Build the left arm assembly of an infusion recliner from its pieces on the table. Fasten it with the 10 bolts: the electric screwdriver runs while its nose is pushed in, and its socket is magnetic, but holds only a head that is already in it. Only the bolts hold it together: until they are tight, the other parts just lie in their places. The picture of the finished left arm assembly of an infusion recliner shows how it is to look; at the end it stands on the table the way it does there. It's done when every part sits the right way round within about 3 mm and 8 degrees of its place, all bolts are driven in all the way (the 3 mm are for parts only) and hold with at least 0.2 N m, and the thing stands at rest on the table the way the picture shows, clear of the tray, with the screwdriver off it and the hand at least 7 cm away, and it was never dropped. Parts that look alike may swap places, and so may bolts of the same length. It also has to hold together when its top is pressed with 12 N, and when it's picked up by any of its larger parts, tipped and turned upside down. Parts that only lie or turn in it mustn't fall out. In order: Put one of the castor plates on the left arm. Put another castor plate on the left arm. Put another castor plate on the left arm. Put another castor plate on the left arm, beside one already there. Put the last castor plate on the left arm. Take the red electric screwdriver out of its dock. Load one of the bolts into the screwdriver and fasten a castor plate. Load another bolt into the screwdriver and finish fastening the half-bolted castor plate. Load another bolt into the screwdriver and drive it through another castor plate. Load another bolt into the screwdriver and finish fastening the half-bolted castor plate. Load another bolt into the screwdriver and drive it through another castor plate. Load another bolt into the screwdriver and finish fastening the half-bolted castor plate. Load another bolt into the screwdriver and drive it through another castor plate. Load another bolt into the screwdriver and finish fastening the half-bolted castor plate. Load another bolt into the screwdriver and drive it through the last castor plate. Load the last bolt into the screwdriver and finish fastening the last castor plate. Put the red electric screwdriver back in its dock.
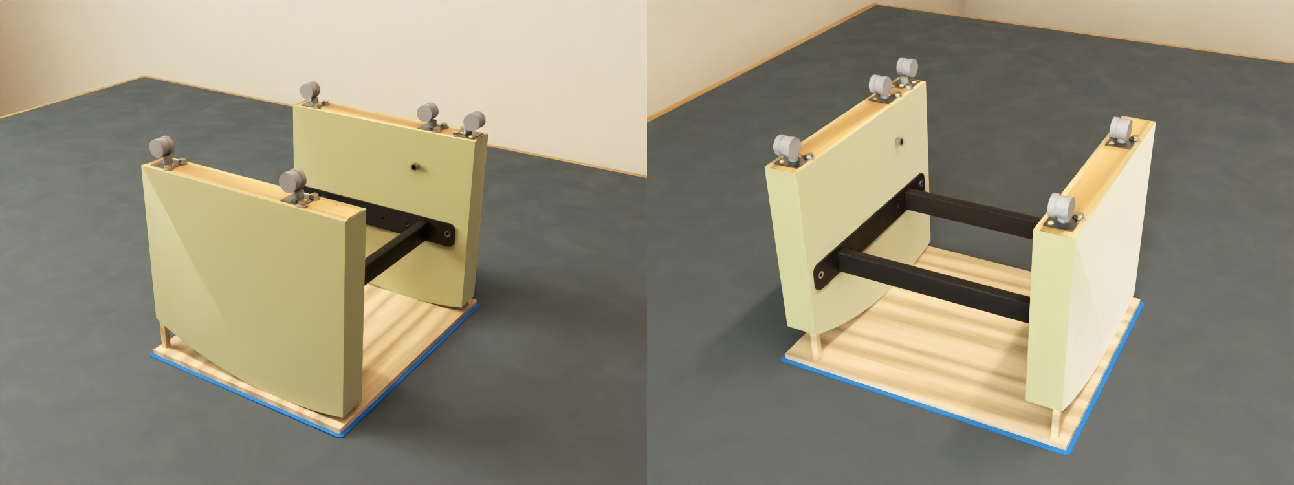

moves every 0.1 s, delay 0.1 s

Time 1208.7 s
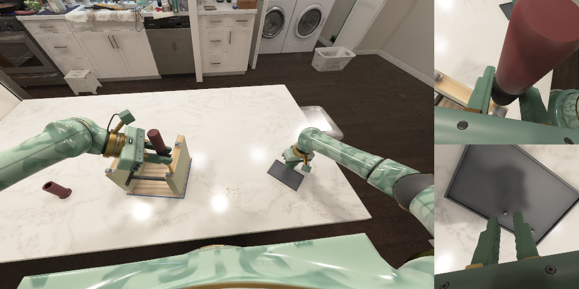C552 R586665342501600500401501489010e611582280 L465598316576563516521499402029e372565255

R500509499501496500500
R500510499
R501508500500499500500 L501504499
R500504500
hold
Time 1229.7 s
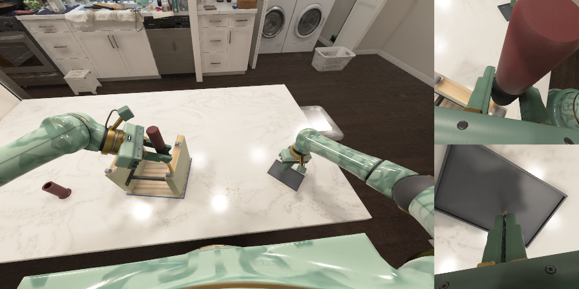C553 R580664340496600500400496499002e611583279 L466594315576563515521498402029e372564255

R459483500498531519500 L509476509499493499500
R454483501497534521500e500508491 L516480516498489497500
R453482502495535522500 L523487522497483495500
R452481503494535522500 L528491527497479493500
R453480503495534522500 L531494530497477492500
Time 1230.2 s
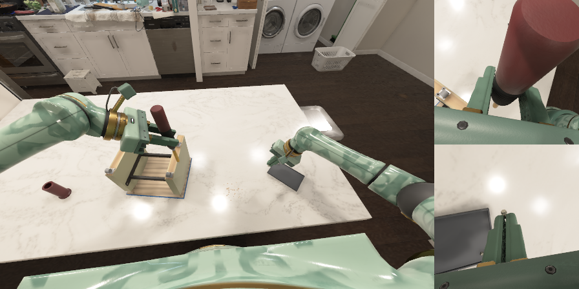C552 R557654341463592508425465556002e612585275 L473583323575560526537493407029e376563263

R453479503494535522500 L532498531497475491500
R455479504494535522500 L531501530497475489500
R456480504494534523500 L528507528498476488500
R457481504494533523500e480527480 L525514525498477487500
R459482503495531523500 L521521521499479487500
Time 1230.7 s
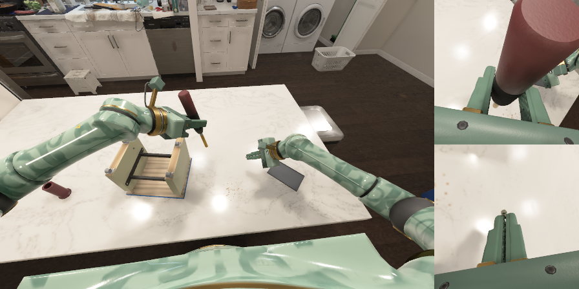C553 R531643343440573531494456590002e609592269 L489584339567550555571478433029e392575275

R464483503496528522500 L517526515499482489500
R472486502497522518500 L513526510500487492500
R482490501498515512500 L510522505500492496500
R489493501498509507500 L507516502500496498500
R494495500 L504510500
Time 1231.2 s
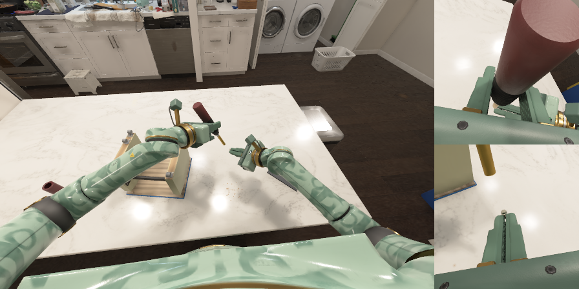C552 R514634345437554555548472583002e593607257 L498596347557540572582463455029e409595271

R497497499 L502505500
L501502499
R499499500
hold
hold
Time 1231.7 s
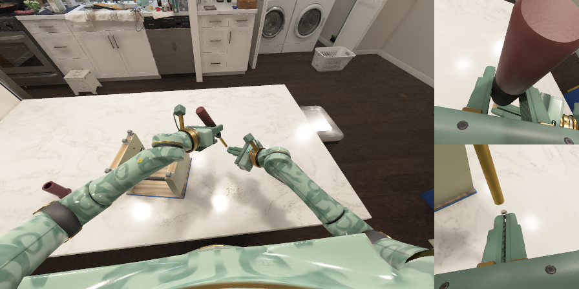C552 R512633346437553557551474582002e590608256 L500599347557540572582463456029e411597270

hold
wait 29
Re509494505
Re519487514
Re522484518 L500499500
Re521482519
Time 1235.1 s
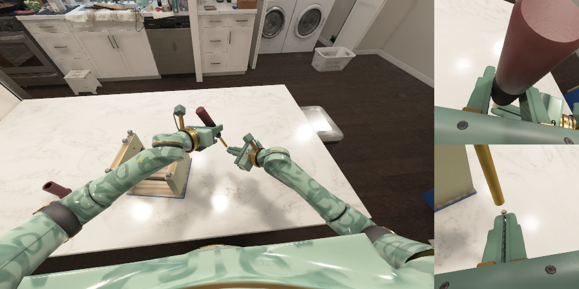C552 R512633346437553557551473582002e594606259 L500599348557540572582463456029e411597270

R500499499e517484517
R500497498
R499495498
R499494498
R498493499
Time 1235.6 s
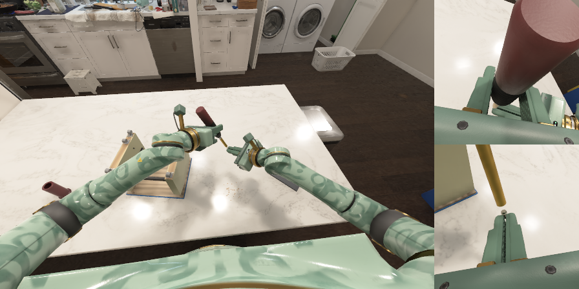C553 R512632345437553557551474582002e601600265 L500599348557540572582463456029e411597270

R498494499
R498495499
hold
R499497500501501500500
R498497499502503501500
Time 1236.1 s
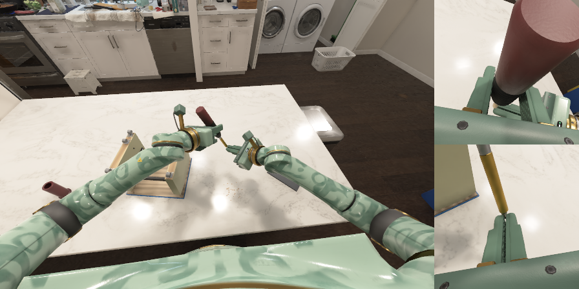C552 R511629345437553557551474582002e601600266 L500599348557540572582463456029e411597270

R498498498503505501500
R499497499504506501500
R500497500504508501500
R499497500505509501500
R498497500506511501500
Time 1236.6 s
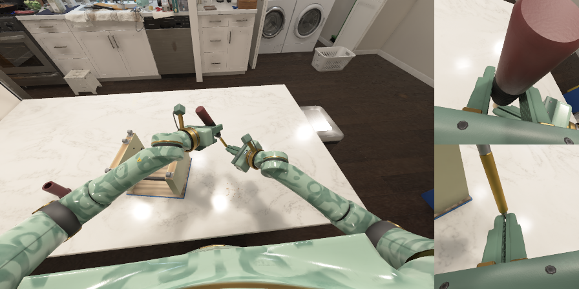C552 R511629345443550565559470575002e595605259 L500599348557540572582463456029e411596270

R498497500506513501500
R498497499507514501500
R499498499508515501500
R500498499508515501500
R500498499508515501500
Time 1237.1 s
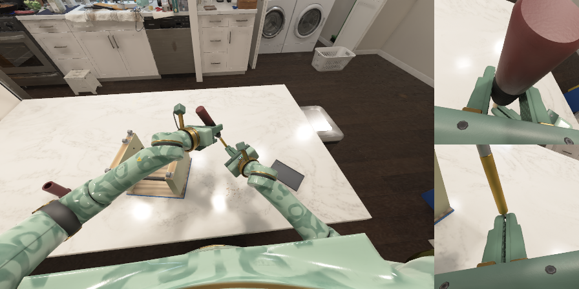C552 R511629345461541582576464554002e578614244 L500599348557540572582463456029e411596270

R500499499507514501500e459503474
R500499499506513501500
R500499500504509500500
R500499500502505500500
hold
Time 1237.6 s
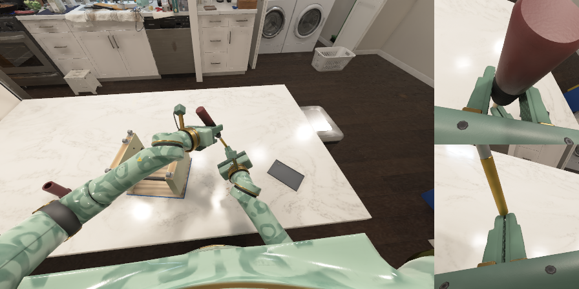C552 R511629345482531593586460530001e557616231 L500599348557540572582462456029e411596270

hold
R500499499
hold
hold
hold
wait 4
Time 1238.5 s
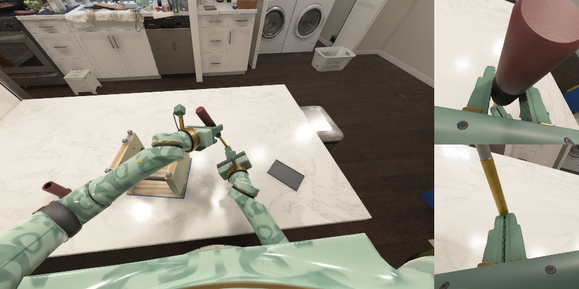C552 R511629345483531594587460529001e556616230 L500599348557540572582462456029e411597270

hold
hold
hold
hold
hold
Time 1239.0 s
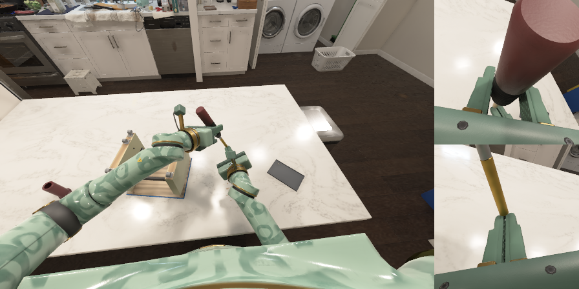C552 R511629345483530594587460529001e556616230 L500599348557540572582462456029e411596270

hold
hold
hold
hold
hold
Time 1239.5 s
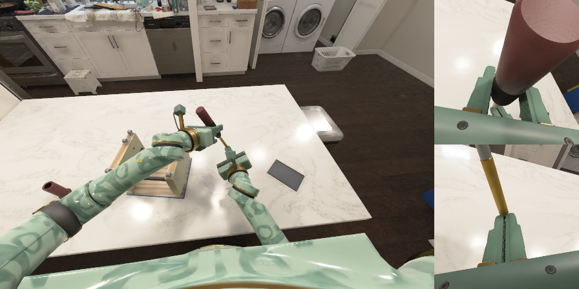C552 R511629345483530594587460529001e556616230 L500599348557540572582462456029e411596270

hold
hold
hold
hold
hold
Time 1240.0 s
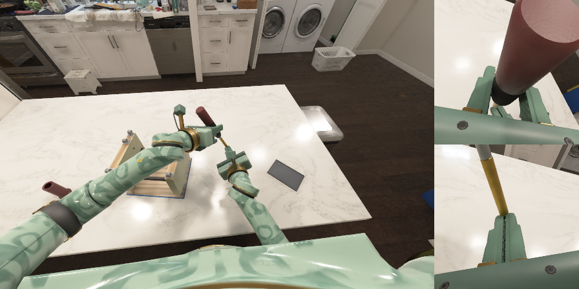C552 R511629345483530594587460529001e556616230 L500599348557540572582462456029e411596270

hold
hold
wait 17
R500500499500500500514
R500500499500500500511
hold
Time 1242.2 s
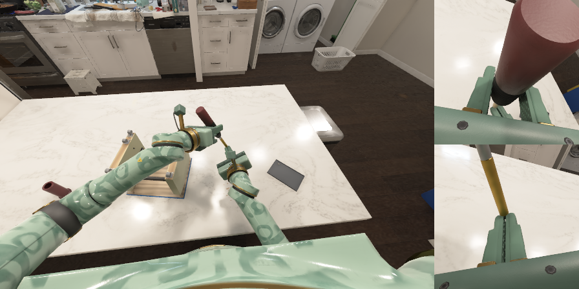C552 R511629345483530594587460529010e556616230 L500599348557540572582462456029e411596270

hold
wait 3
L499497499
R501500498 L498495499
R503501495 L495491499500500501500
R505501491500499498504 L492486499500501502500
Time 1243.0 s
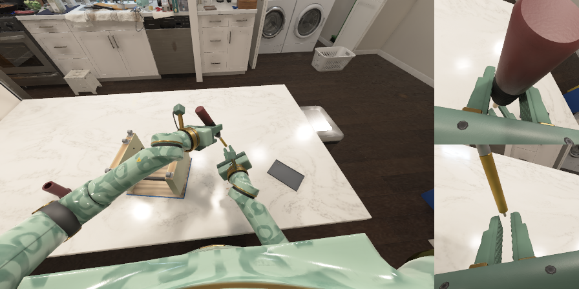C553 R511629345483530594587460529012e556616230 L499599348557540572582463456029e411596270

R510504490498497492500 L487482499499505506500
R515508491496495485509 L482481500498509510500
R521510495494491477500 L477482501497514515500
R526513501492487470503 L472483502497519519500
R528515504490483467500 L469485502499523518500
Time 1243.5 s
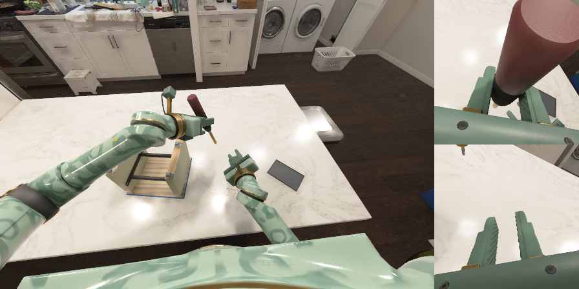C552 R518632341483539590573443538023e568615231 L491590348559550563580474446029e400583277

R530515505489480465500 L467487502500526515500
R531515505489478465500 L465491503502528511500
R531515505488476467500 L465495503504529506500
R530514505488474469500 L468499503504527502500
R530513505488472470500 L473505502504524500500
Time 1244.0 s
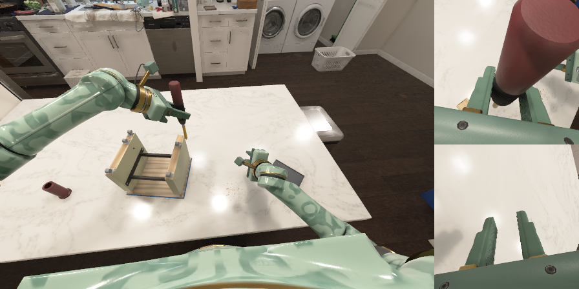C552 R534641343486566574507426567026e593609250 L473585349568565533549493413029e387563278

R531514505487471472500 L480508501504519499500
R530514504487470475500 L488510500503512498500
R531513503487467477500 L494509500501506499500
R531513503486466479500 L498507500
R530512503486466481500 L500503500
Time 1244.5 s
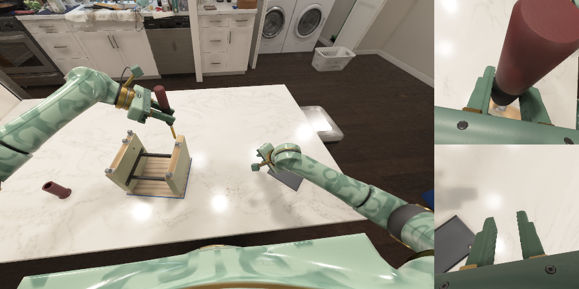C553 R551649345491587549435458563026e609592268 L464589349576563515521498402029e387566277

R530512503486464483500
R531512502486463485500 L500499499
R530511502486463488500
R529511502485464490500
R526512502486466493500
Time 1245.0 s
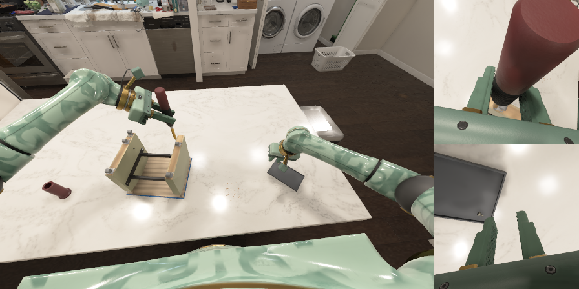C553 R568656346497598519401495509026e611582279 L464590350576563515521498402029e387566277

R520513502489472496500
R514514501493481497500
R508512500496489498500
R503508499
R501504499
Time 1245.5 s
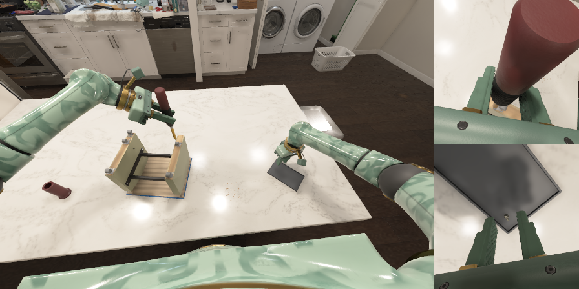C553 R578664347501600500406501465026e606582286 L464590350576563515521498402029e387566277

hold
R500500500
hold
hold
hold
hold
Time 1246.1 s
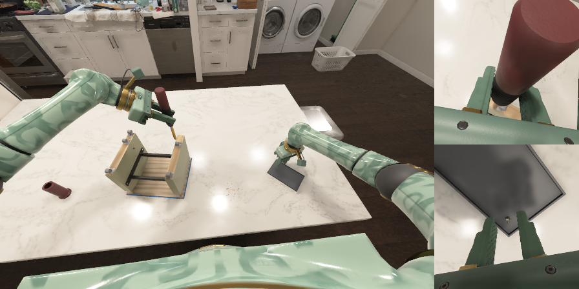C553 R578665347501600500407501464026e605583286 L464590350576563515521498402029e387566277

hold
hold
hold
hold
hold
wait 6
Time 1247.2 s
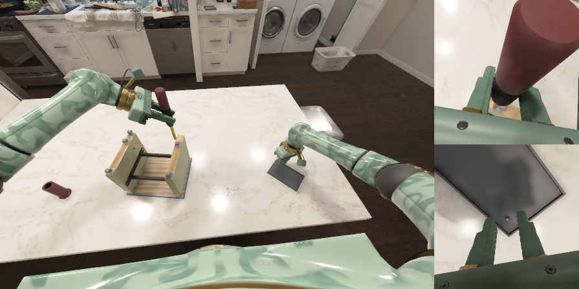C553 R578665347501600500407501464026e605583286 L464590350576563515521498402029e387566277

hold
hold
hold
hold
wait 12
L500499499
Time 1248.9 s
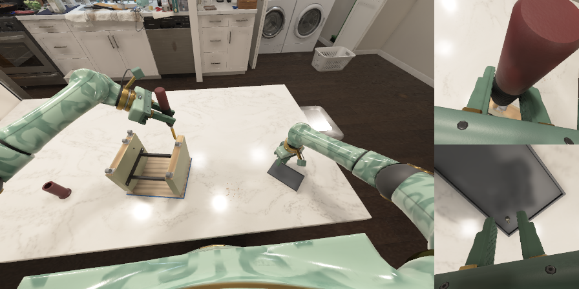C553 R578665347501600500407501464026e605583286 L464590350576563515521498402029e387566277

L500501498
L500503498
L500504498
L500505499
L500505499
L500504499
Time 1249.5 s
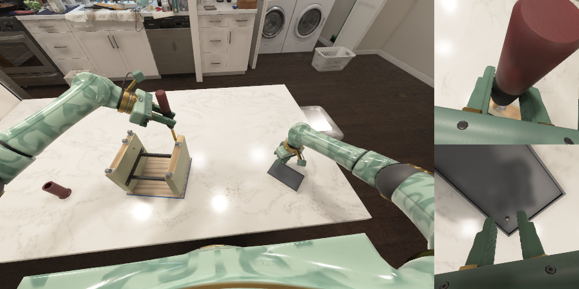C553 R578665347501600500407501464026e605583286 L464593349576563515521498402029e387567276

L500502500
L500501500
hold
L500500499
L500501499
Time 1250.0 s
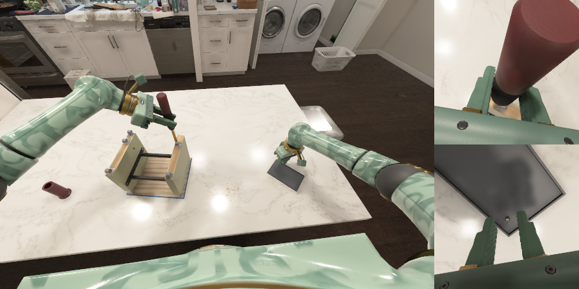C553 R578665347501600500407501464026e605583286 L464594349576563515521498402029e388568276

L500501499
L500500499
L500500499
hold
hold
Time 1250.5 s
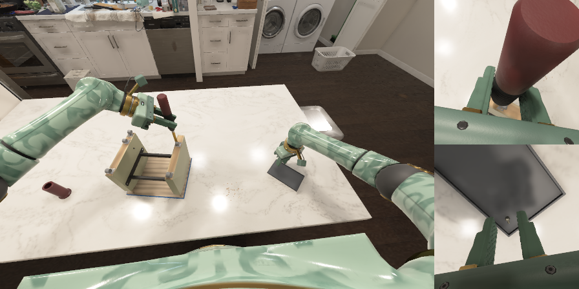C553 R578665347501600500407501464026e605583286 L464595349576563515521498402029e388569276

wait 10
L499501500
L499503500
L500505499
hold
hold
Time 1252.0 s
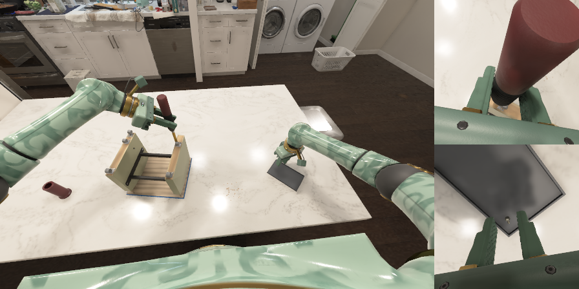C552 R578665348501600500407501464026e605583286 L464596349576563515521498402029e388569276

hold
hold
hold
L500504499e503507499
hold
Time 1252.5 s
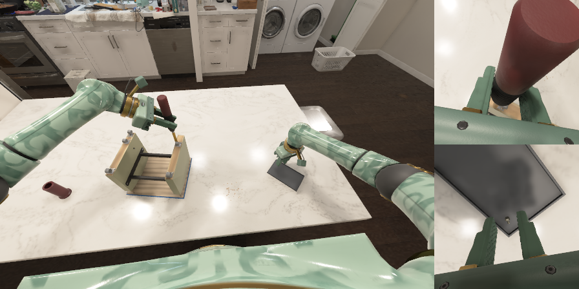C552 R578665348501600500407501464026e605583286 L464596349576563515521498402029e388569276

L500505499
hold
hold
hold
L500505500
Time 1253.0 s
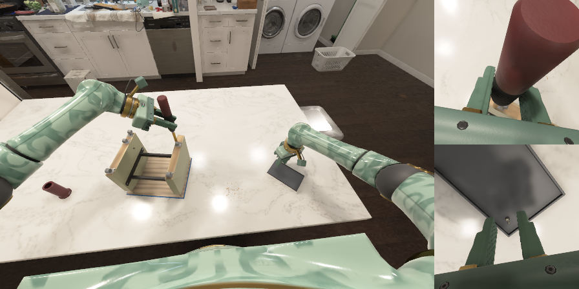C552 R578665348501600500407501464026e605583286 L464596349576563515521499402029e389571276

hold
L500504499
L500504499
hold
L500505499
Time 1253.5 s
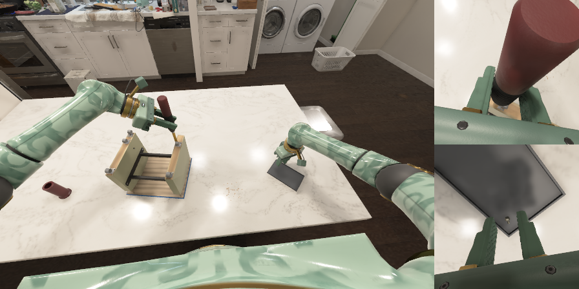C552 R578665348501600500407501464026e605583286 L464597349576563515521498402029e389571276

hold
hold
hold
L500505500
hold
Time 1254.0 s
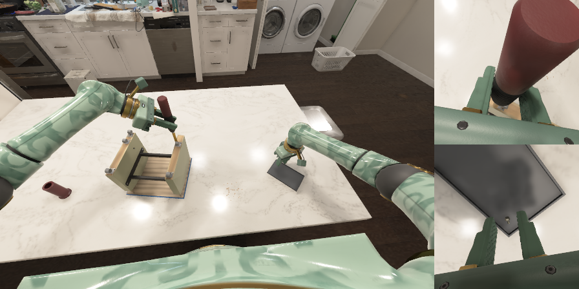C552 R578665348501600500407501464026e605583286 L464597349576563515521499402029e389571276

R500500500500500500484
R500503500
R500507500 L500505499
R500510500500499499500
R500510500
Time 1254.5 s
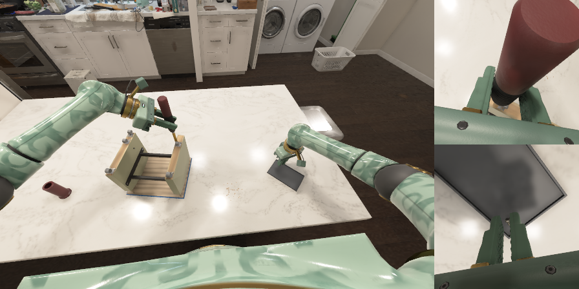C552 R578667348501600500407501464010e604583286 L464597349576563515521498402029e389571276

R500507500
R500504500
hold
hold
R500500501500500500497
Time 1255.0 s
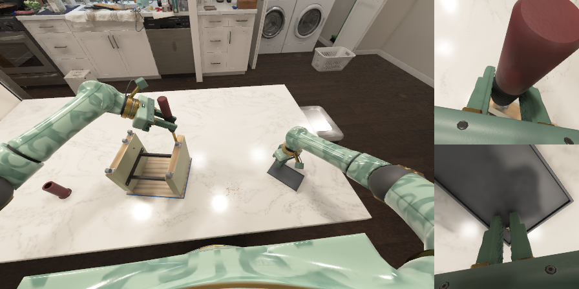C552 R578670347502600500407502464010e602585286 L464597349576563515521498402029e389571276

hold
hold
R500500500
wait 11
R500499500
R500497499
R500494498
